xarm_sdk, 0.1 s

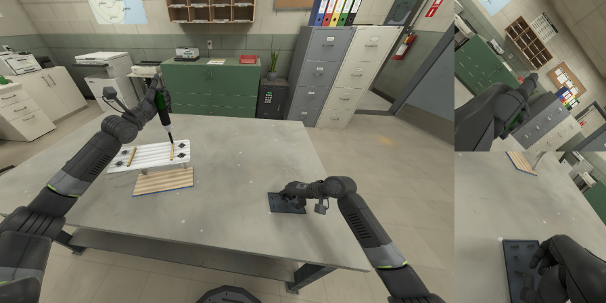R 478 -201 785, -2 3 -100, 56 83 1, 3, tips 18 34 106, 18 60 107, 7 43 74, -10 40 66, -21 39 60. L 634 274 1178, 54 -84 8, -83 -55 -14, 0, tips 65 -95 80, 22 -42 78, 5 -40 77, -11 -36 75, -29 -44 76. Base. Head 7 38. Camera 103 11 1377, 75 10 -65, 13 -99 -1
right.set_servo_cartesian([477.5, -200.6, 784.7, 179.4, -2.0, 146.0])
right.set_gripper_position(24)
right.move_thumb(17.6, 33.8, 106.3)
right.move_index(18.2, 59.9, 107.4)
right.move_middle(6.7, 43.1, 74.0)
right.move_ring(-9.5, 39.8, 66.3)
right.move_little(-21.4, 39.2, 59.6)
left.set_servo_cartesian([634.4, 274.1, 1178.1, -59.3, -80.8, -177.5])
left.set_gripper_position(0)
left.move_thumb(65.2, -95.1, 79.7)
left.move_index(21.7, -42.0, 77.8)
left.move_middle(4.7, -39.6, 77.3)
left.move_ring(-10.8, -35.6, 75.3)
left.move_little(-28.6, -43.9, 75.9)
base.move(0.0, 0.0, 0.0)
head.move(7.4, 37.7)

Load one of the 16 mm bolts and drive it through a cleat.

right.set_servo_cartesian([477.8, -200.4, 784.7, 179.4, -2.0, 146.0])
right.move_thumb(17.7, 34.2, 106.8)
right.move_index(18.2, 59.9, 107.5)
right.move_middle(6.6, 43.2, 73.7)
right.move_ring(-9.6, 40.0, 66.0)
right.move_little(-21.3, 39.3, 59.2)
left.set_servo_cartesian([636.3, 272.6, 1172.1, -58.0, -81.3, -178.8])
left.set_gripper_position(5)
left.move_thumb(64.0, -95.7, 79.8)
left.move_index(22.4, -42.8, 73.5)
left.move_middle(4.9, -41.5, 72.4)
left.move_ring(-11.0, -36.5, 71.1)
left.move_little(-28.6, -43.3, 74.1)
